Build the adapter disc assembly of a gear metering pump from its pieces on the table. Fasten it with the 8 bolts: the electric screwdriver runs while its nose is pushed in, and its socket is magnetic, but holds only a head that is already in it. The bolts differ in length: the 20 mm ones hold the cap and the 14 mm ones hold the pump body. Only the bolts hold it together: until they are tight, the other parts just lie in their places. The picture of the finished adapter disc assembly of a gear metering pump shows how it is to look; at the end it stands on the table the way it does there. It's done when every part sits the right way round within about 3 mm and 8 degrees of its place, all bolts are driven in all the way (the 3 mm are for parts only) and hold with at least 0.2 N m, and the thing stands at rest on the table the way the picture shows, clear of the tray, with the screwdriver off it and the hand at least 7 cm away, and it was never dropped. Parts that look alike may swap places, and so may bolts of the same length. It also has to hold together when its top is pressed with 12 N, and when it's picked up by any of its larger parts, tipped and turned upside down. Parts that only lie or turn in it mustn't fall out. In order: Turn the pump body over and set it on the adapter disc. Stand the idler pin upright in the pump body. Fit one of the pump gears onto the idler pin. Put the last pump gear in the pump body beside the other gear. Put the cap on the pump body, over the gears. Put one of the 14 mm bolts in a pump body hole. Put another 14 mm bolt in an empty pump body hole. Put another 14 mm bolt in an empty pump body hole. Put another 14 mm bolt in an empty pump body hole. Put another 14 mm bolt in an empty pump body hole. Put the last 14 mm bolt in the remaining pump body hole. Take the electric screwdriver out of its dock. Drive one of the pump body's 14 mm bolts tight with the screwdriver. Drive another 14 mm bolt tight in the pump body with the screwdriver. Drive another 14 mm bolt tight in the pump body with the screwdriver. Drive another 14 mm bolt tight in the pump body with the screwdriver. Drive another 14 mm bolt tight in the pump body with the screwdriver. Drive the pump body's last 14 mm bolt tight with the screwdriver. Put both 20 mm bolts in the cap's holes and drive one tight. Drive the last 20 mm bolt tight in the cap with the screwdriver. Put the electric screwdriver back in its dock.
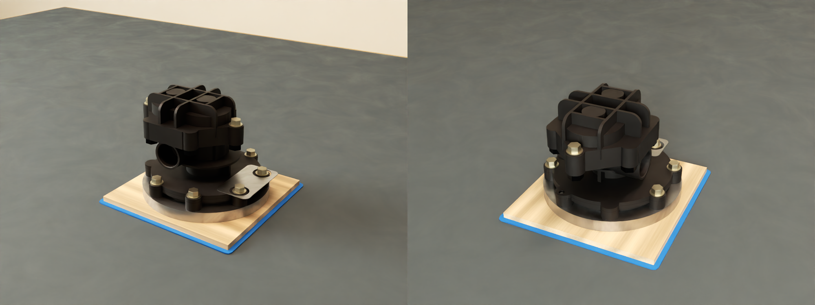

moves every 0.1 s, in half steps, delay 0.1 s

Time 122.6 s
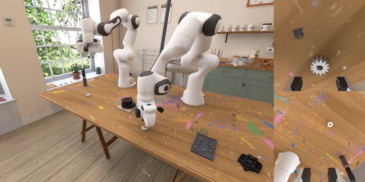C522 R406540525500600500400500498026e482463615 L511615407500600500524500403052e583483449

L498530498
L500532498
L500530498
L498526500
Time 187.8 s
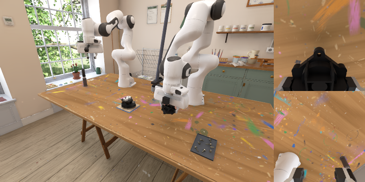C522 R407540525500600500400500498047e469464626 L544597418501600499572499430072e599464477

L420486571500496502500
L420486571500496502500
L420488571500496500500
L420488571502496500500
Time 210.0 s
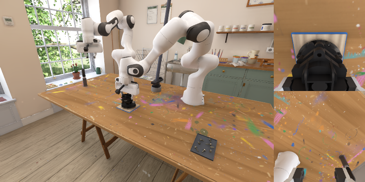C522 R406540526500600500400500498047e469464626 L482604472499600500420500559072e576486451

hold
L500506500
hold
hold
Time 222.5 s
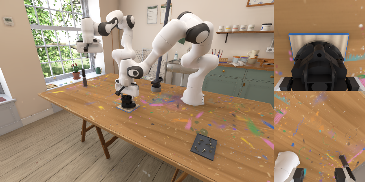C522 R406540526500600500400500498047e469464626 L482607473499600500420499559080e575487450

L502446496
L507436491496498500500
L524448472486490503500
L544470454476482506460
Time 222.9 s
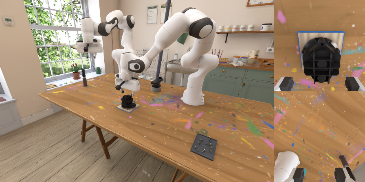C522 R406540526500600500400500498047e469464626 L483595471498600498419500558080e580481454

L561500435469474509460
L566522428465472509460
L572534428465472509460
L578536429465472509461e508488521
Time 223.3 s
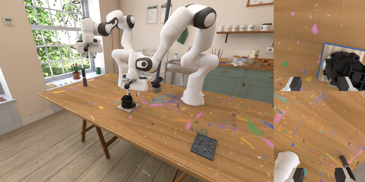C522 R406540526500600500400500498047e469464626 L496597458495597474409506541047e586472465

L581534433467472509500
L581534433470472507500
L579530435474472502500
L581528435478474500500
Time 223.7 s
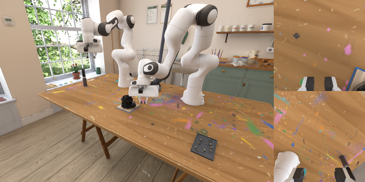C522 R406540526500600500400500498047e469464626 L513604443497588452402508520015e587470468

L583520437484476495500
L587516438489478491500
L589512438495478488500
L591508436497478490500
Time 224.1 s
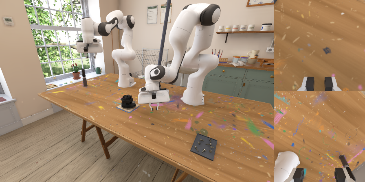C522 R406540526500600500400500498047e469464626 L531608430509582444401512502015e589470467

L587504434495478492500
L581500437494478495500
L579498433490478499500
L578498427488476503500
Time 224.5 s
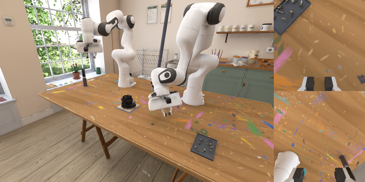C522 R406540526500600500400500498047e469464626 L549609417522580443402516485015e594469465

L578498425485474507500
L576496427483474509500
L571494434483476509500
L561494441485480509500e525504482
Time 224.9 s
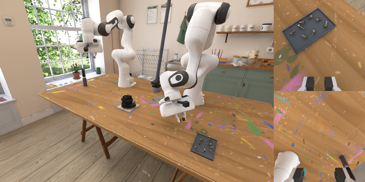C522 R406540526500600500400500498047e469464626 L565608401528575440406508466015e598469462

L544496454487484507500
L530498469490490505500
L515500485494494503500
hold
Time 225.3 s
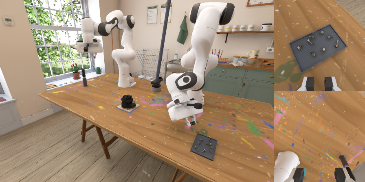C522 R406540526500600500400500498047e469464626 L574607393531571437410500457015e602470459

L500500500500500500500
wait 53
L502502500500496500500
L502504496498488500500
L503506492498478502500
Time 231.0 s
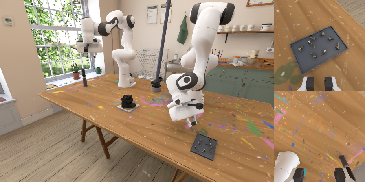C522 R406540526500600500400500498047e469464626 L574607393532571437411500455015e602470459

L505510488496466502500
L507512483496458502500
L507516483498452502500
L508514479500448500500
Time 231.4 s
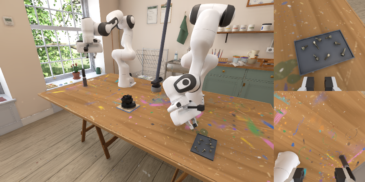C522 R406540526500600500400500498047e469464626 L575610390544570444423497436015e600473454

L508516481500448500500
L507514483502452500500
L507512487504458500500
L503508490504466500500
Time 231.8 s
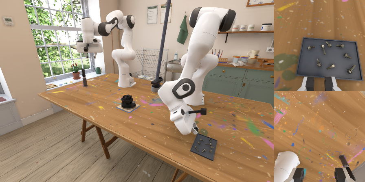C522 R406540526500600500400500498047e469464626 L577613386562570465452498412015e598479447

L503506494502476500500
L502502496502486500500
hold
hold
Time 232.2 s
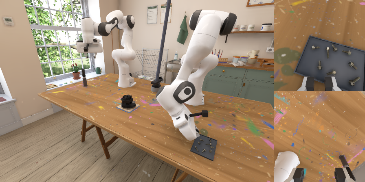C522 R406540526500600500400500498047e469464626 L578614385567571479470500405015e597482443

hold
hold
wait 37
L506508497
L514520495500498500500
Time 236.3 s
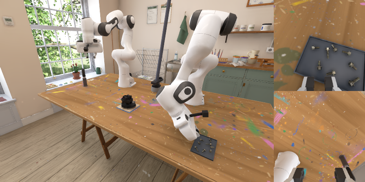C522 R406540526500600500400500498047e469464626 L578614385567571479470500405015e597482443

L520528494
L520526496500498500500
L518522496
L516518495
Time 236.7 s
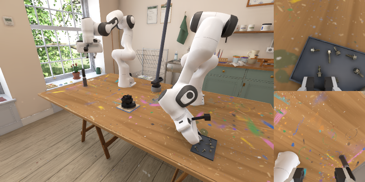C522 R406540526500600500400500498047e469464626 L581619384568571480471500404015e598485440

L510512495
L504506498
L500502498
hold
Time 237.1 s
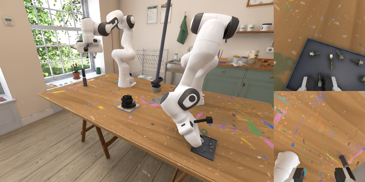C522 R406540526500600500400500498047e469464626 L583622383568571480472500404015e598487439

L500502500
hold
L500502502
L500502500
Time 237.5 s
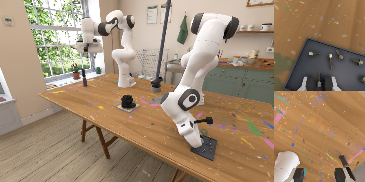C522 R406540526500600500400500498047e469464626 L583622383568571480472500404015e598487438

L500504500
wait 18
L500504500500500500485
hold
hold
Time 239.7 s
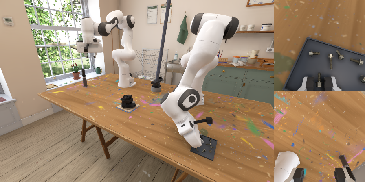C522 R406540526500600500400500498047e469464626 L583622383568571480472500404015e598487438

hold
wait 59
L502496500
L502480500e511488507
L500460502
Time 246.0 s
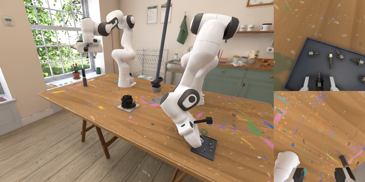C522 R406540526500600500400500498047e469464626 L583622383568571480472500404010e598487438

L495442510502500502500
L488430525506504505500
L479424542511508513500
L471426557515510517500
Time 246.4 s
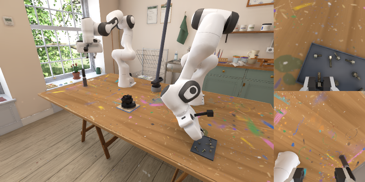C522 R406540526500600500400500498047e469464626 L582611385566572480470501405010e601479446

L462434567520512520500
L456444576522516524500
L452450578522518526500
L449454581522520528500
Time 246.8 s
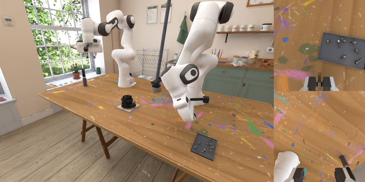C522 R406540526500600500400500498047e469464626 L576598397555582483462507408010e603467465

L443462583523524530500
L437470584523526532500
L433480582523528532500
L431488582521528532500
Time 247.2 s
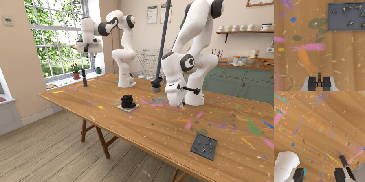C522 R406540526500600500400500498047e469464626 L563589416532594490443511419010e603461488

L427498580521530532500
L422504579521530532500
L418510573523530530500
L411512568522528528500
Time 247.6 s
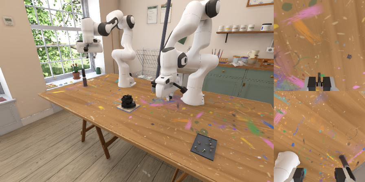C522 R406540526500600500400500498047e469464626 L548588432509600500425507435010e604460498

L409516566524524526500
L407516564524520524500
L405518558526518522500
L402520552528514520500
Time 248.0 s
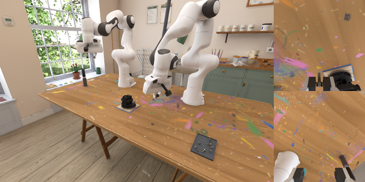C522 R406540526500600500400500498047e469464626 L529590446492599515413501450010e600461492

L399520545528508518500
L399520539527502516500
L400526533527500514500e449540418
L410538528523498512500
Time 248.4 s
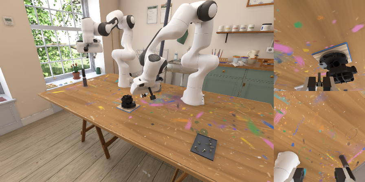C522 R406540526500600500400500498047e469464626 L509594455482592534410499456010e591466478

L432548524517496511500
L454554522
L472556522504498504500
L482554520
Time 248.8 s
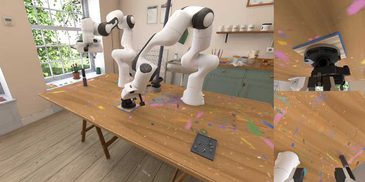C522 R406540526500600500400500498047e469464626 L494603461476586545411499455010e581475464

L487546517
L493532511
L496516504
hold
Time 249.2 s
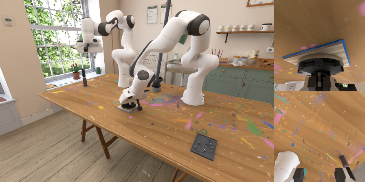C522 R406540526500600500400500498047e469464626 L491613464476586545411499454010e575481458

hold
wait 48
L500502502
L500508502500504502500
L500514502
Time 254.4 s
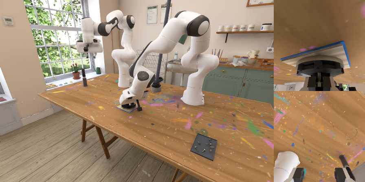C522 R406540526500600500400500498047e469464626 L491613464475586545411499454010e575482458

L500510500
L500504500
L500502500
hold
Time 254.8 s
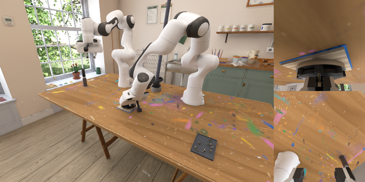C522 R406540526500600500400500498047e469464626 L491615464475586546410498456010e574483457

L502502500
L502500502
hold
L498500502
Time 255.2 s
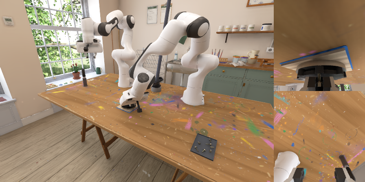C522 R406540526500600500400500498047e469464626 L491616464475586546410498456010e574483457

hold
L498500500
L498500498
L500500496
L502502496
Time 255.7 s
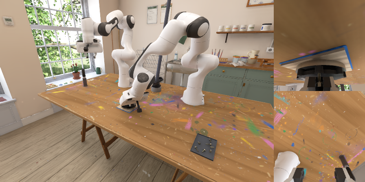C522 R406540526500600500400500498047e469464626 L491616464476586546410498456010e574483457

L504502498
L502502500
hold
L500502500
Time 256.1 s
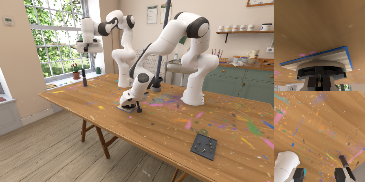C522 R406540526500600500400500498047e469464626 L491616464475585546410498456010e574484456

hold
L500502500
hold
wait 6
L500500500500500500514
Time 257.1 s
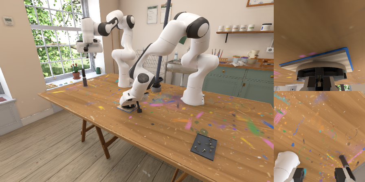C522 R406540526500600500400500498047e469464626 L491616464475586546410498456010e574484456

L500500500500500500506
hold
hold
hold
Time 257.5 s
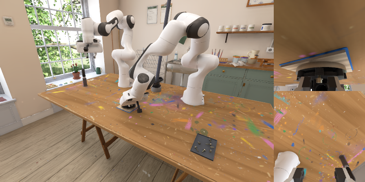C522 R406540526500600500400500498047e469464626 L491616464475586546410498456017e574484456

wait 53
L502490498
L505472492
L509452483
L514440477
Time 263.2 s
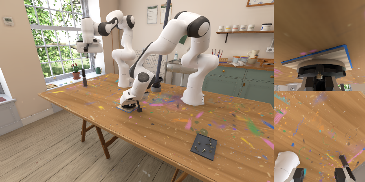C522 R406540526500600500400500498047e469464626 L492614464475586545410498456016e575482457

L523438466504492496500
L532444455509484489503
L546464446515474483500
L555486439518464476500
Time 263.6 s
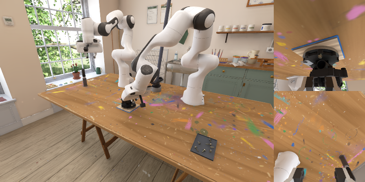C522 R406540526500600500400500498047e469464626 L496602457475585546413502451016e583474463

L561500435520458474497
L560504431520458472500
L562504430520458470500
L563504432519458468500
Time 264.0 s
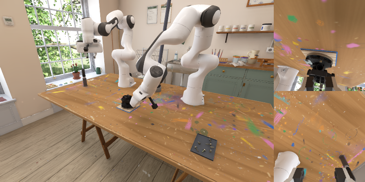C522 R406540526500600500400500498047e469464626 L508600444477583551433524430015e588472463

L563502434517460468500
L561500435515460469500
L557500435515460467500
L557500433515462467500
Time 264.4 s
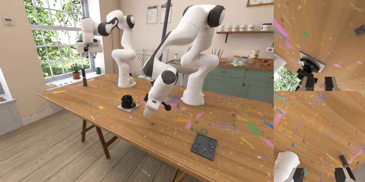C522 R406540526500600500400500498047e469464626 L521600430479581555465546419015e591473459

L557502435513462465500
L557502435511462465500
L555502437513462465500
L557504435513462463500
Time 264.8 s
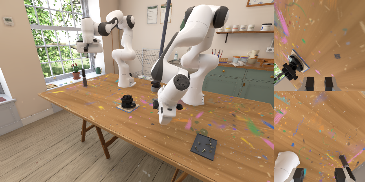C522 R406540526500600500400500498047e469464626 L533600416483580558502559419015e593475455

L555504437511464463500
L555504439511464463500
L553504439511464461500
L553506441511464461500
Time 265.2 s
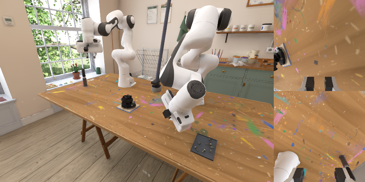C522 R406540526500600500400500498047e469464626 L545601403488578561540560431015e594479449

L551506443509466461500
L553504441509466461500
L553504441509466459500
L555504441507466459500
